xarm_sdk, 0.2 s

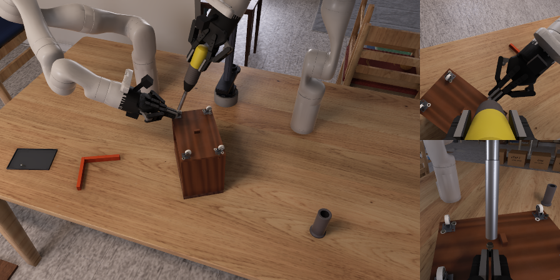R 409 -65 249, -31 85 -43, 94 34 0, 2. L 381 23 439, 38 -41 -83, -40 -88 26, 37. Camera 1150 309 967, -67 -22 -71, -32 95 1
right.set_servo_cartesian([409.0, -65.0, 248.9, 179.9, -64.4, 110.0])
right.set_gripper_position(24)
left.set_servo_cartesian([381.1, 23.5, 438.9, 162.6, -30.1, -15.3])
left.set_gripper_position(367)

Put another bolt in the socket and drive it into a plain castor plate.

right.set_servo_cartesian([409.7, -63.8, 250.9, 179.7, -64.4, 110.3])
right.set_gripper_position(15)
left.set_servo_cartesian([381.0, 23.4, 440.1, 162.4, -30.1, -15.2])
left.set_gripper_position(253)
